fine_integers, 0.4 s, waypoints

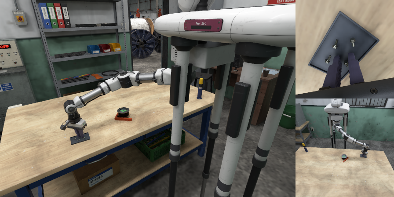R 621 512 16, 6 -9 -99, 76 64 -1, 15. Base. Camera -361 636 678, 75 -50 -42, -56 -83 -2
62098,51186,1607,12841,27626,-767,1462,0,0,0

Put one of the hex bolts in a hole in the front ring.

62120,51190,1596,12841,27620,-745,0,-1,-2,0
